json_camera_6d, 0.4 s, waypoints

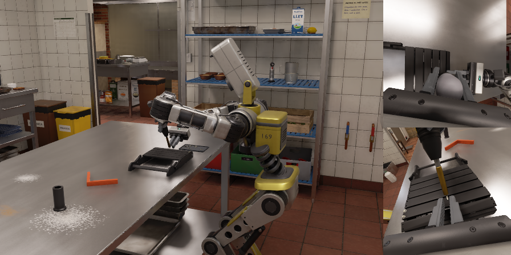R -105 95 2077, -39 65 -65, -89 -10 44, 13. L -147 1 1992, -19 66 73, 52 -57 64, 34. Base. Camera 653, -1 -97 -24
{"right": {"position": [-0.105, 0.095, 2.077], "rotation": [-0.221, -0.755, -0.617, -0.892, -0.098, 0.441], "gripper": 0.013}, "left": {"position": [-0.147, 0.001, 1.992], "rotation": [-0.836, -0.497, 0.233, 0.516, -0.567, 0.642], "gripper": 0.034}, "base": [0.000, 0.000, 0.000]}

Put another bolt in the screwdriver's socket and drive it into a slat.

{"right": {"position": [-0.069, 0.064, 2.118], "rotation": [-0.451, -0.657, -0.603, -0.810, 0.017, 0.587], "gripper": 0.023}, "left": {"position": [-0.101, -0.007, 1.984], "rotation": [-0.804, -0.517, 0.293, 0.540, -0.431, 0.723], "gripper": 0.024}, "base": [0.000, 0.000, 0.000]}
